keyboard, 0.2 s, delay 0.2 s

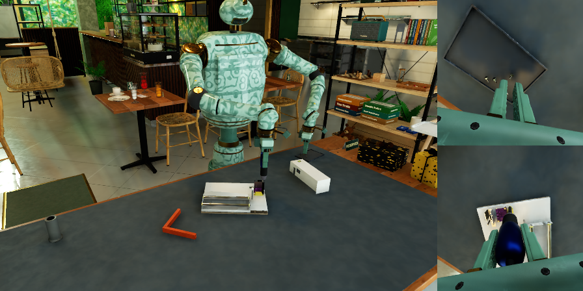R 188 569 1163, 0 100 0, 3 0 -100, 35. L 485 706 1589, -2 100 1, -42 0 -91, 11. Base. Camera 1505, 0 39 92, 100 0 0

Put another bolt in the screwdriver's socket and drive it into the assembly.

R> x10
